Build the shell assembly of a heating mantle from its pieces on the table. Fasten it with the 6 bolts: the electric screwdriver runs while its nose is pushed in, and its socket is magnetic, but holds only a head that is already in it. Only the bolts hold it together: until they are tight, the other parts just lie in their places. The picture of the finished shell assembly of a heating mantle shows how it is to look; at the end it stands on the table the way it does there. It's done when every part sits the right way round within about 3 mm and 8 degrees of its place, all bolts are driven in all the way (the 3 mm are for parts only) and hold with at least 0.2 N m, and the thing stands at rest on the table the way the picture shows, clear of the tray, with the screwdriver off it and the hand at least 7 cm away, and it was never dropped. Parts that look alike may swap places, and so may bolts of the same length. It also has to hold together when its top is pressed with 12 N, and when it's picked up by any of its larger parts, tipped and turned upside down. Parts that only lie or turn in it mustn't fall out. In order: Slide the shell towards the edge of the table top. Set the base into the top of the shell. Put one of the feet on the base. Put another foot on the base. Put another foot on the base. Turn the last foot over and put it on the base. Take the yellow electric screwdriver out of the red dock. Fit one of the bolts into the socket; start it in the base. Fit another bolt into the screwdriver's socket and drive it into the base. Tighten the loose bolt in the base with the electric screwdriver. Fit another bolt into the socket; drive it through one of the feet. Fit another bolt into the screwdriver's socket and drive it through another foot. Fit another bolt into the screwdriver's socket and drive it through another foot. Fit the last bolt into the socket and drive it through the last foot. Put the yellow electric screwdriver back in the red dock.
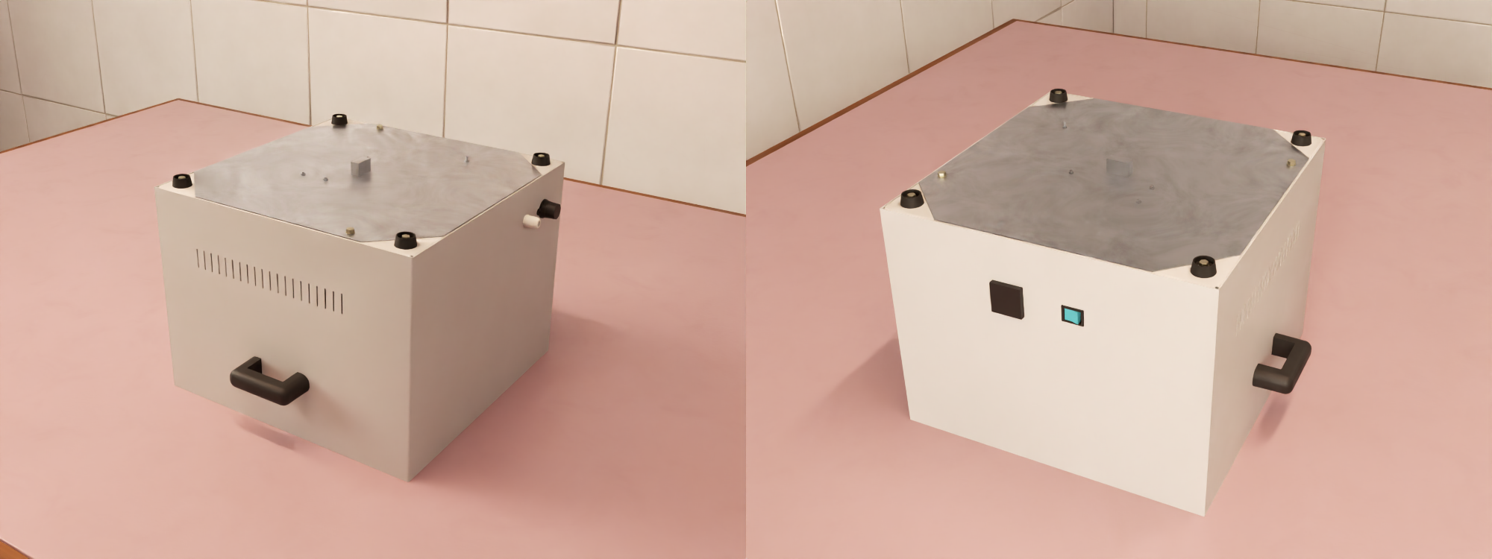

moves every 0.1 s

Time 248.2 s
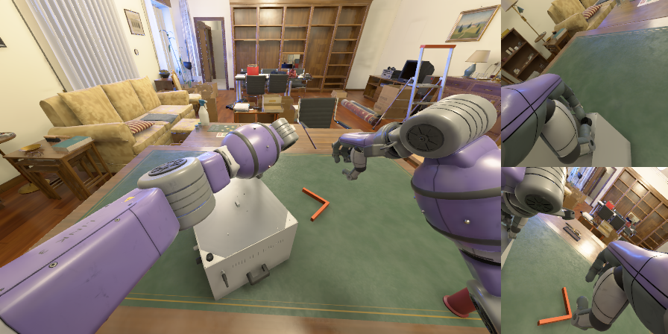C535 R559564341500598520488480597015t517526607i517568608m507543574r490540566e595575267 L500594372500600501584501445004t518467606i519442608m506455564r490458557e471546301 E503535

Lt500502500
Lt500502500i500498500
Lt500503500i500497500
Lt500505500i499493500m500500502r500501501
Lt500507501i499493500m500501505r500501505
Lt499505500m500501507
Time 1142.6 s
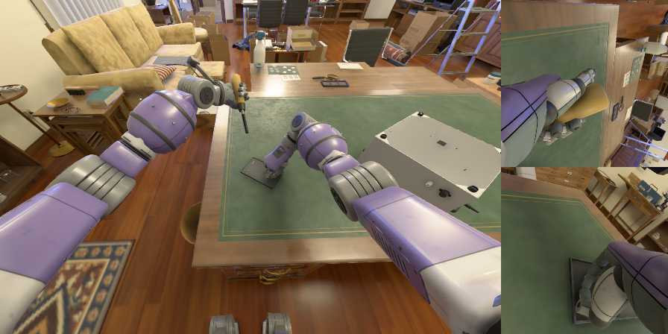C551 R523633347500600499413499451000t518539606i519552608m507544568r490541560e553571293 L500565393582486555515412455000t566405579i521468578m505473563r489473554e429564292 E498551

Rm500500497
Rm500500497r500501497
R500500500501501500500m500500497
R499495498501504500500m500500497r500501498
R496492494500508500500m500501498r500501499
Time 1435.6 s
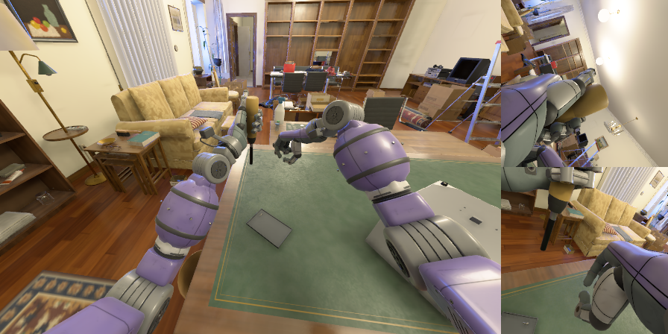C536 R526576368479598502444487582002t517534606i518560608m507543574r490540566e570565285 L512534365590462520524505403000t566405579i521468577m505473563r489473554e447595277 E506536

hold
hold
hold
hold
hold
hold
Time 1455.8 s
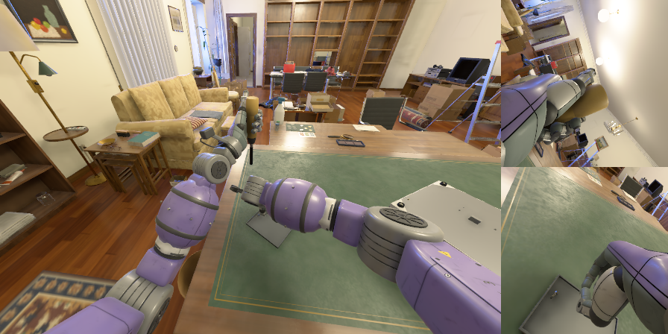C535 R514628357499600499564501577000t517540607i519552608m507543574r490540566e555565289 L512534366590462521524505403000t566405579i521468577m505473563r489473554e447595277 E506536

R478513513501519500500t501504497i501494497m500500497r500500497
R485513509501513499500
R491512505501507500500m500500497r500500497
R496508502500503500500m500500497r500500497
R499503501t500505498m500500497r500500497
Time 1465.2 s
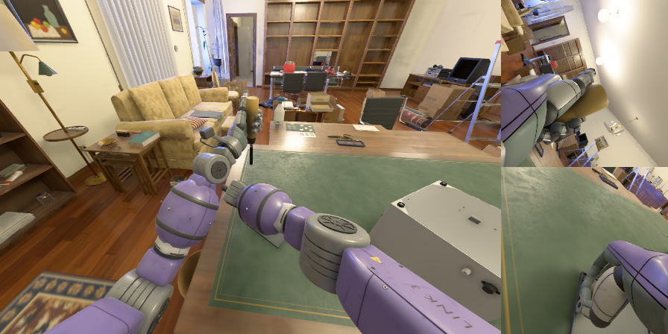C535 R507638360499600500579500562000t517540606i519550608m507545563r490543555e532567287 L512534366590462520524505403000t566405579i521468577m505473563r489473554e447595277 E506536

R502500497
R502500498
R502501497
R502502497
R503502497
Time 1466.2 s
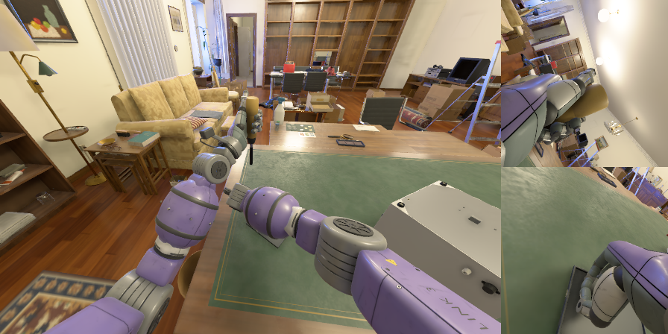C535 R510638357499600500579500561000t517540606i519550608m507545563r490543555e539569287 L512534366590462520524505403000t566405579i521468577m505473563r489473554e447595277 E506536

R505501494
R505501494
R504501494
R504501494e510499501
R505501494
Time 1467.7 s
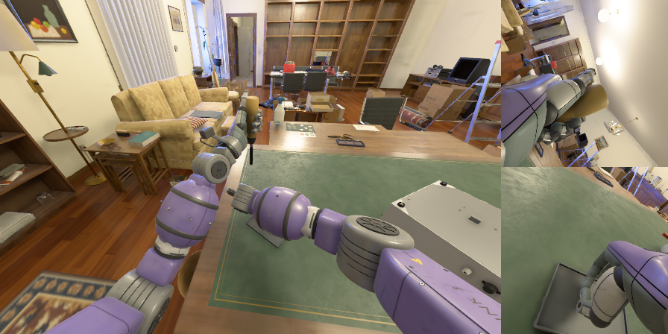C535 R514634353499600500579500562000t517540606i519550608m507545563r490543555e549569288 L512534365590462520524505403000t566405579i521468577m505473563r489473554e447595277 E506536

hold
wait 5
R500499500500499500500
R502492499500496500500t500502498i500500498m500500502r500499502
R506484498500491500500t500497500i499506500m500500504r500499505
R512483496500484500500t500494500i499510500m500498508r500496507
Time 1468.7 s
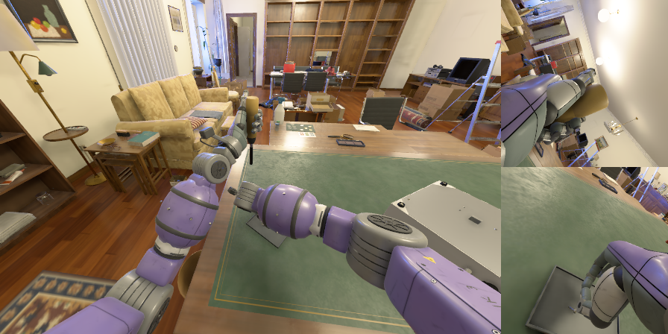C535 R515630352500600500573500569000t517539606i519553607m507545566r490542559e554568288 L512534365590462520524505403000t566405579i521468577m505473563r489473554e447595277 E506536

R517489494499478500500t500493501i499509501m499499509r500497507
R519492493499474500500r500499506e546490493
R518494493500474500500m500500502
R518495493500474500500m500500502
R518495493500474500500m500500501
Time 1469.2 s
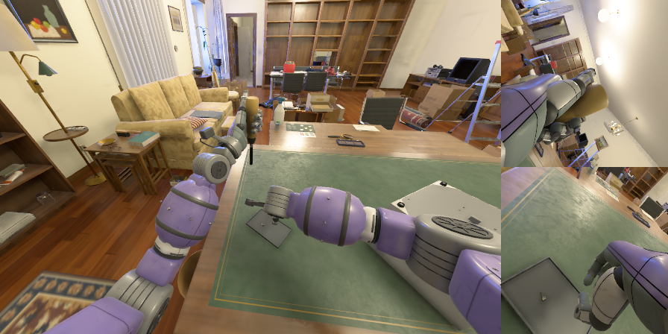C535 R524626349500600500535500594004t517533607i518561608m506543574r490540566e576564284 L512534366590462520524505403000t566405579i521468577m505473563r489473554e447595277 E506536

R519494493500474500500e538487486
R518495493500475500500
R515496494500479501500
R512497496499483501500
R507499498499490500500
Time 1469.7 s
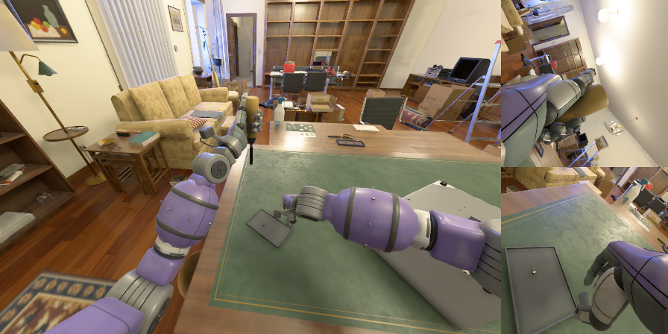C535 R532624345500600500497500600005t517533607i518561608m506543574r490540566e591558277 L512534365590462520524505403000t566405579i521468577m505473563r489473554e447595277 E506536

hold
hold
hold
hold
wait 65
Re501504498
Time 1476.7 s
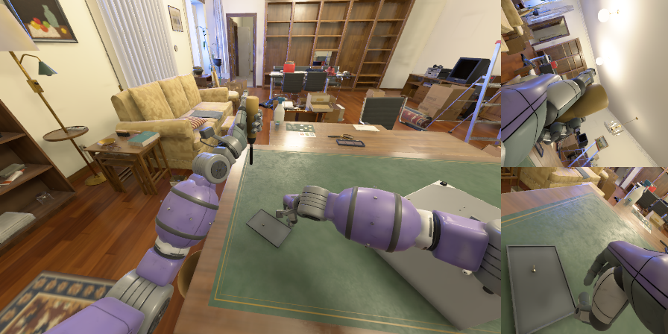C535 R532624345500600500496500600005t517533607i518561608m506543574r490540566e592557276 L512534365590462520524505403000t566405579i521468577m505473563r489473554e447595277 E506536

Re500515493
R500500499e499523490
Re497526488
Re495526488
Re494525488
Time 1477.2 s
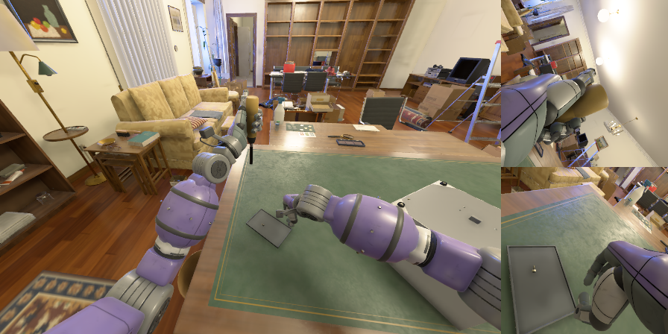C535 R532624345500600499496501600005t517533607i518561608m506543574r490540566e591568272 L512534365590462520524505403000t566405579i521468577m505473563r489473554e447595277 E506536

Re492525489
Re493520491
hold
R500500500
hold
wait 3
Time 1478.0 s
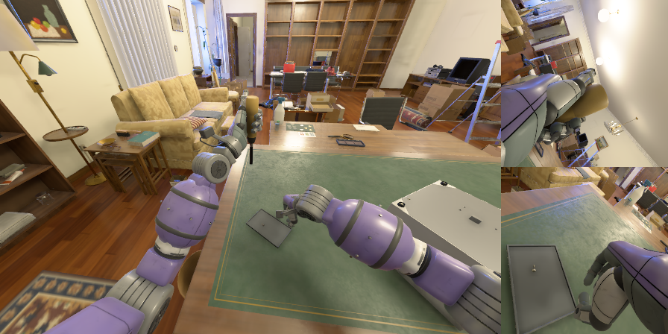C535 R532624345500600499496501600005t517533607i518561608m506543574r490540566e588576268 L512534365590462520524505403000t566405579i521468577m505473563r489473554e447595277 E506536

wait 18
E495511
E487533
E478556
E476563
E482547
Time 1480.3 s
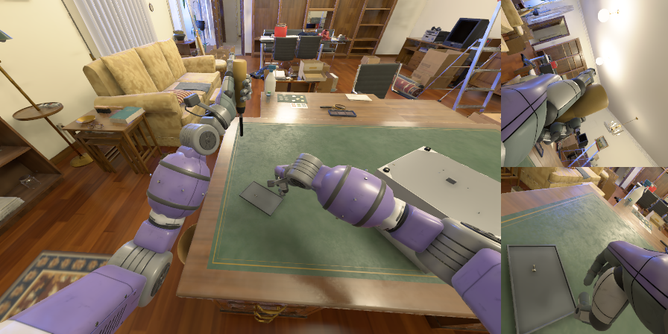C546 R524620349500600499489501599005t517533607i518561608m506543574r490540566e585572276 L503530368589462527531505405000t566405579i521468577m505473563r489473554e444592275 E502546

hold
hold
hold
hold
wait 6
R499499500500501500500 L499502501499500500500
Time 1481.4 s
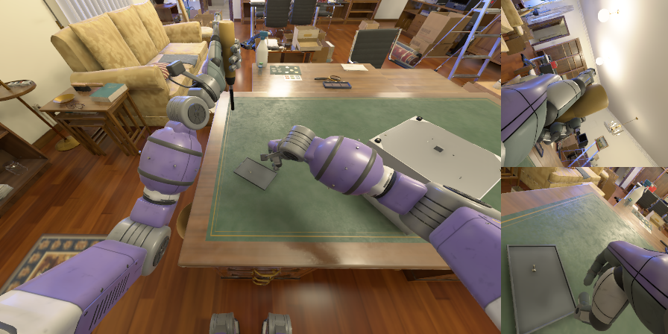C551 R520619351500600500485501599005t517533607i518561608m506543574r490540566e584571280 L498529369588462530534505406000t566405579i521468577m505473563r489473554e443590275 E500551

R497496499500504500500 L497511506494500499500
R494493498500508500500 L496522511489501498500
R491495498501513500500 L494531514485501497500e499502496
R489499498501516500500 L492535516483501496500e492500498
R488502497500518500500 L491538518482501496500e486497501
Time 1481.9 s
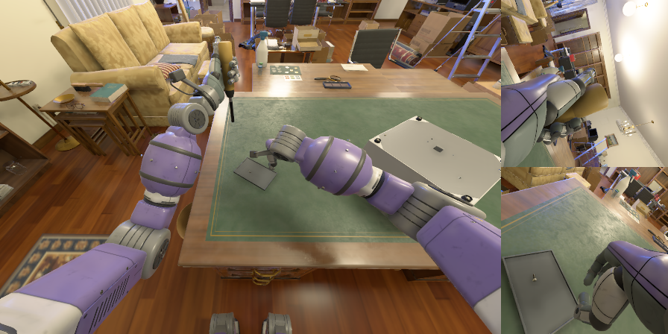C551 R517617350500600500503500600005t517533607i518561608m506543574r490540566e578573282 L495541375586465536532484407000t566405579i521468577m505473563r489473554e442591273 E500551

R489503497500518500500 L491537518482502496500e483494504
R489503497500518500500 L490537518482501496500e484493505
R489504497500518499500 L492537518482501497500
R489504497500518499500 L492538518482501497500
R489504498500518500500 L491537518482501496500
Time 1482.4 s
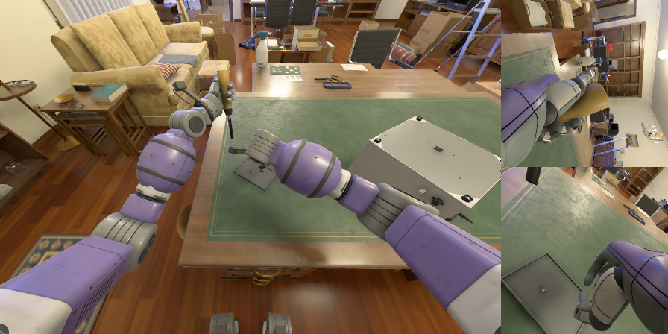C551 R511619349500600500535500594005t517533607i518561608m506543574r490540566e566577284 L491561385585471544527453416000t566405579i521468577m505473563r489473554e436588276 E500551

R489504498500518500500 L490537518482501496500
R489504497500518500500 L491536518482502496500
R489505497500518500500 L493536517482502497500
R489506498500518500500 L492536517482501497500
R489507497500518499500 L492536517482501497500
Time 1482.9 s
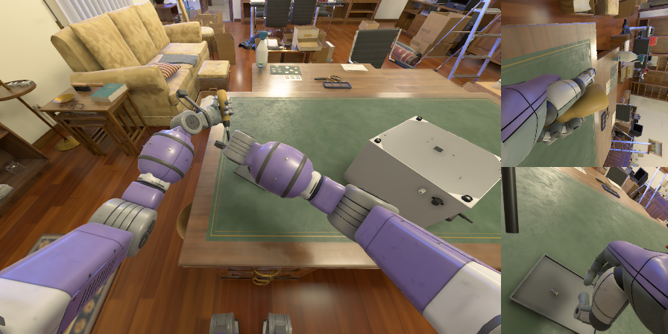C551 R505621348500600500564500577005t517533607i518561608m506543574r490540566e551579285 L486581395584479550520427435000t566405579i521468577m505473563r489473554e436583282 E500551

R490510497500516499500 L492533517483501497500
R493515498501512500500 L493528515485501497500
R497517500501506500500 L493522512488500498500
R499511500500502500500
L500504502497500501500
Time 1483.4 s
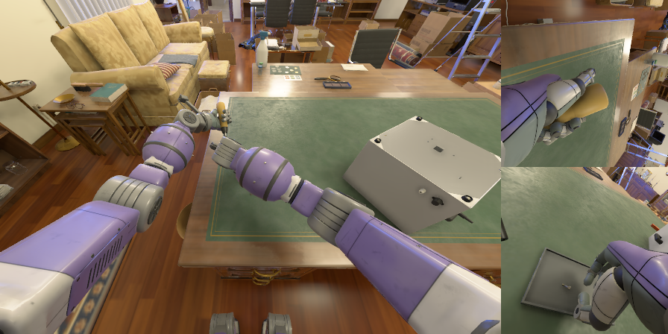C551 R502628347500600500577500564005t517533607i518561608m506543574r490540566e542580284 L483595402584486553515413453000t566405579i521468577m505473563r489473554e440575290 E500551

hold
hold
L500498500
hold
hold
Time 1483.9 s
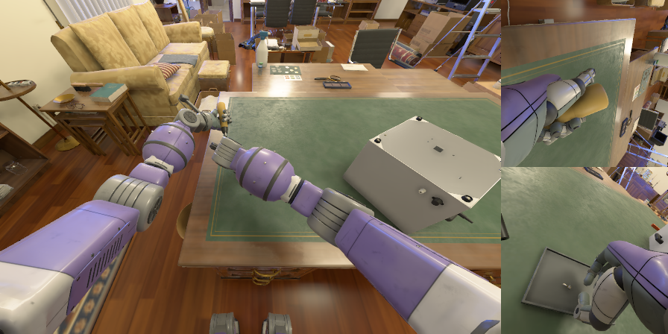C551 R502628347500600500577500564005t517533607i518561608m506543574r490540566e542581284 L483595402584487553515413453000t566405579i521468577m505473563r489473554e441575290 E500551

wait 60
R499501501
R497503504
R494505507e492493505
R493506509
R494507509
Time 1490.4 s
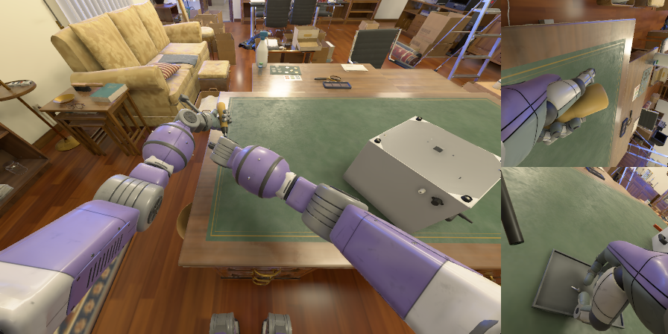C551 R500631351500600500577500564005t517533607i518561608m506543574r490540566e539578286 L483595402584487553515413453000t566405579i521468577m505473563r489473554e441575290 E500551

R497508506e494494504
R498507503
hold
hold
hold
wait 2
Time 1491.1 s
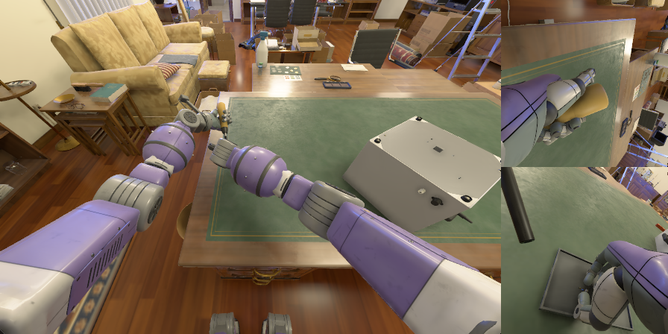C551 R499633352500600500577500564005t517533607i518561608m506543574r490540566e537577287 L483595402584487553515413453000t566405579i521468577m505473563r489473554e441575290 E500551

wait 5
R500501500
hold
R500501500
R500501500
hold
hold
hold
hold
R500501500i499500500
hold
hold
Re492512489
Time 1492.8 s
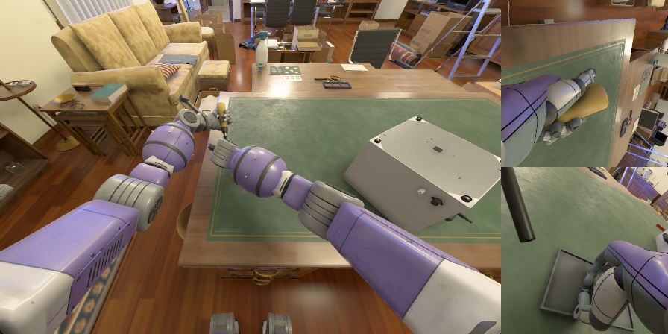C551 R499633352500600500577500564005t517533607i518561608m506543574r490540566e537577287 L483595402584487553515413453000t566405579i521468577m505473563r489473554e441575290 E500551

hold
hold
Rt500502500i500498501
Rt500505500i500495501
R500498499
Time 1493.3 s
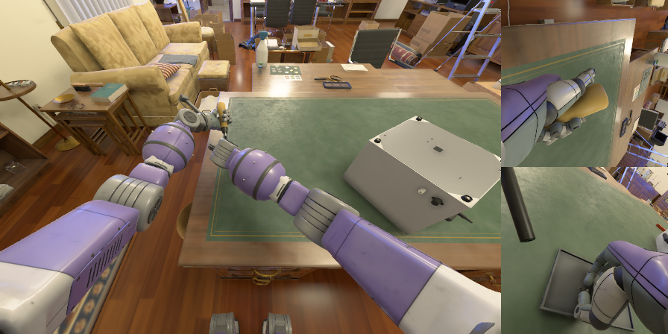C551 R499633352500600500577500564002t517534607i518559608m506543574r490540566e535580284 L483595402584487553515413453000t566405579i521468577m505473563r489473554e440575290 E500551

R500501499i500495500
R500502500i501494499
Rt500501500
Rt500497500i500499500
Rt500500498i500499498m500500499r500500499
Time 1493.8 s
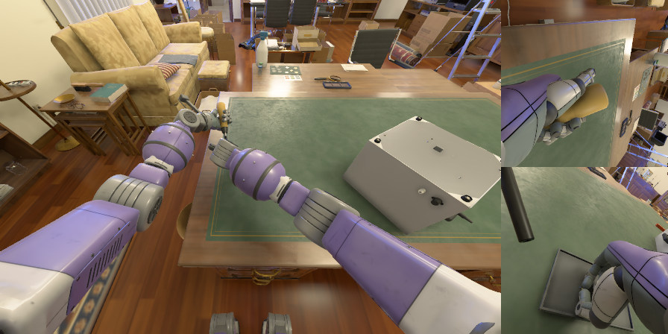C551 R499633352500600500577500564000t517537607i519554608m506543574r490540566e535580284 L483595402584487553515413453000t566405579i521468577m505473563r489473554e440575290 E500551

Rt501503497i501497498m500500497r500500497
Ri501497498
Ri501496499m500500497r500500497
Rm500500497r500500497
Rm500500497
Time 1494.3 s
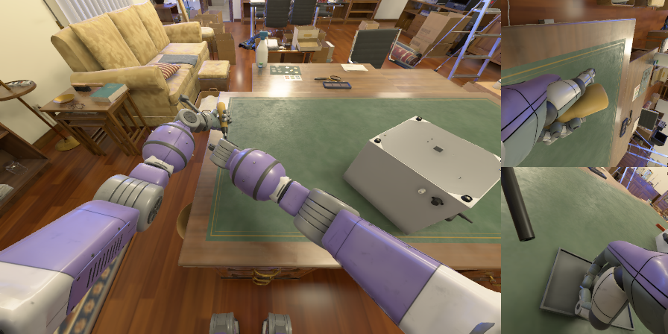C551 R499633352500600500577500564000t518537605i520553607m506543570r490540562e535580284 L483595402584487553515413453000t566405579i521468577m505473563r489473554e441575290 E500551

Ri500496498m500500497r500500497
Rt500503500i500497499m500500497r500501497
Rt500503499m500500497
Rm500500497r500501498
R500497500t500504499m500500497r500501498
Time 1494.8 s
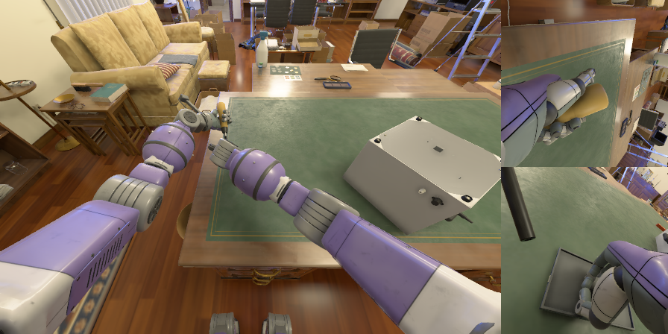C551 R499633352500600500577500564000t518538605i519551607m506543565r490541558e535580284 L483595402584487553515413453000t566405579i521468577m505473563r489473554e441575290 E500551

R500490500i501497498m500501498e506495506
R501486499500494500500i501496498r500501499
R504490497500483500500t500504498m500501499r500501499e529500503
R506496496500474500500m500501499
R506499496500471500500
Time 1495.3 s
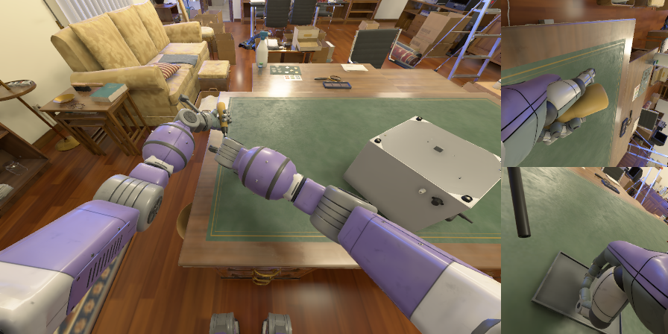C551 R500629351500600501561499579000t518538606i520551608m506545563r490543556e546580285 L483595402584487553515413453000t566405579i521468577m505473563r489473554e441575290 E500551

R505500495499470500500
R505500495499470500500
R505500495500470501500
R505500495500470501500
R505500496500471501500
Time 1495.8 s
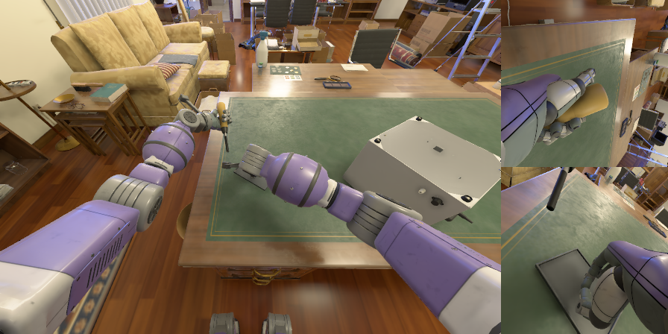C551 R503629348500600500511500599000t518539606i520551607m506545563r490543556e564580282 L483595402584487553515413453000t566405579i521468577m505473563r489473554e441575290 E500551

R505500496500470500500
R505500496499470500500
R505500496499470500500
R504499496500470501500
R504500496500470501500
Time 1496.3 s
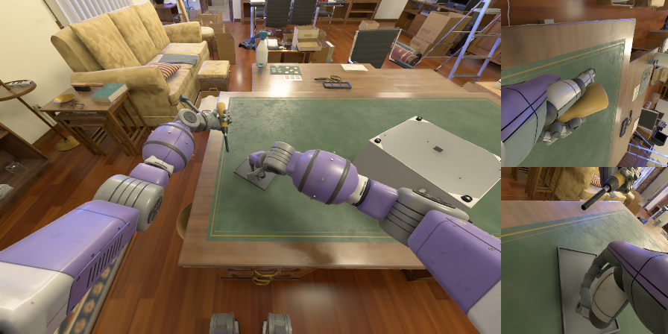C551 R505629346500600500457500590000t518539606i520551607m506545563r490543556e577575281 L483595402584487553515413453000t566405579i521468577m505473563r489473554e441575290 E500551

R505500496500470501500
R505500496499470501500
R505500496499471500500e508481509
R504499496500471500500
R504499496500470500500
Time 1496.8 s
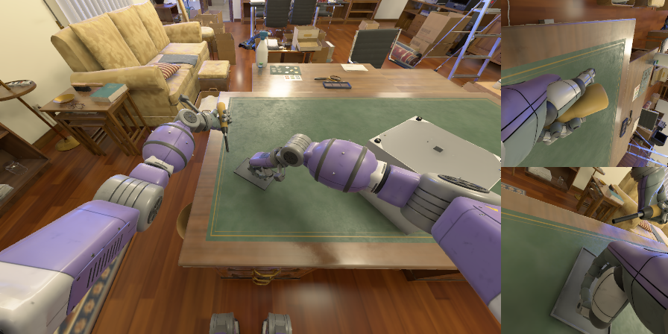C551 R507629343500600500417500556000t518539606i520551607m506545563r490543556e583566284 L483595402584487553515413453000t566405579i521468577m505473563r489473554e441575290 E500551

R504500495499469500500
R504500495499469500500
R504499496500470501500
R504500495500470500500
R503501494500470500500
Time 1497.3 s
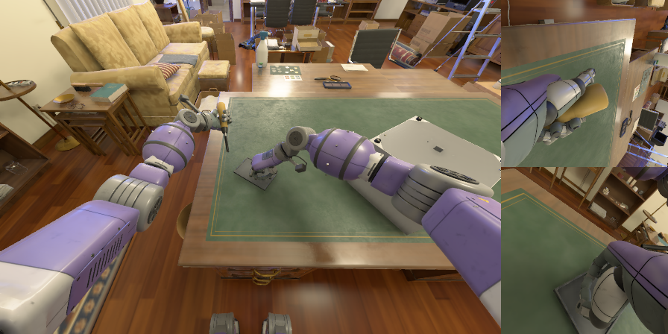C551 R510629341499600500400499504000t518539606i520551607m506545563r490543556e578565287 L483595402584487553515413453000t566405579i521468577m505473563r489473554e440575290 E500551

R502503495500475500500
R502508497500486500500
R501510499500495499500
R501510499
R500506500
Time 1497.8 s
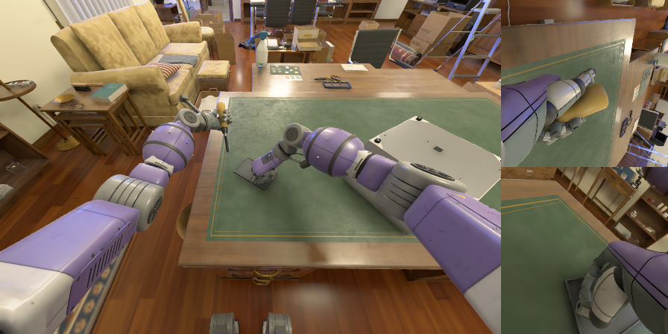C551 R510632339500600500402500480000t518539606i520551607m506545563r490543556e573566289 L483595402584487553515413453000t566405579i521468577m505473563r489473554e441575290 E500551

R500503500
R500501500
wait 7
R500500500
hold
R500500500500500500500
hold
Rt501504498
hold
hold
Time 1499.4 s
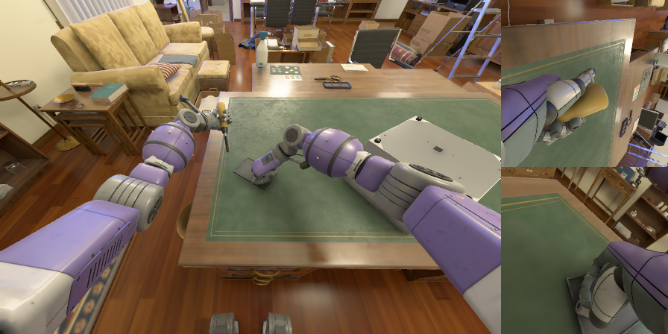C551 R511633339500600499402500480000t518539606i520551607m506545563r490543556e572566289 L483595402584487553515413453000t566405579i521468577m505473563r489473554e441575290 E500551

hold
Re498507497
hold
hold
hold
Rt500503499i500498499
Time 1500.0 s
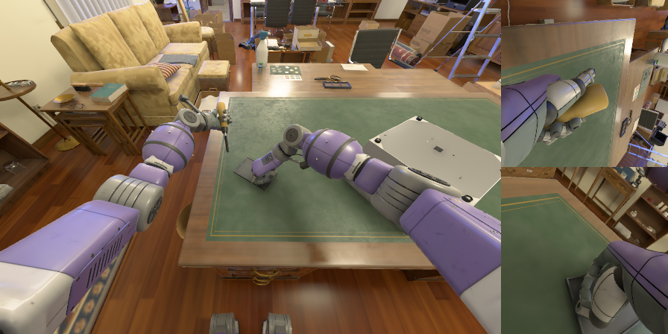C551 R511633339500600499402500480000t518539606i520551607m506545563r490543556e572568289 L483595402584487553515413453000t566405579i521468577m505473563r489473554e440575290 E500551

Rt500501500i500499500
Rt500499500i500501500
Rt500498500i500502500
Rt500497500i500503500
Rt500497500i500504500
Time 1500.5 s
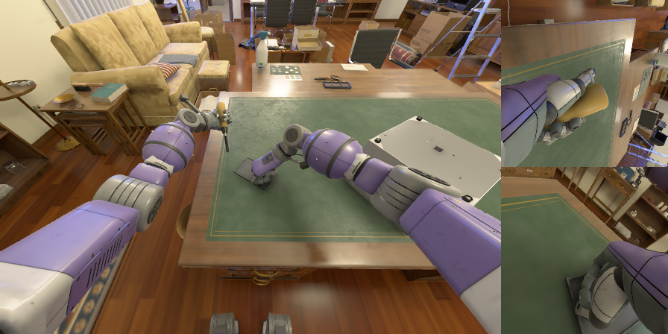C551 R511633339500600499402500480000t518537606i520552607m506545563r490543556e572568289 L483595402584487553515413453000t566405579i521468577m505473563r489473554e440575290 E500551

Rt500497500i500505500
Rt500499500
Ri499504501
Rt500501500
hold
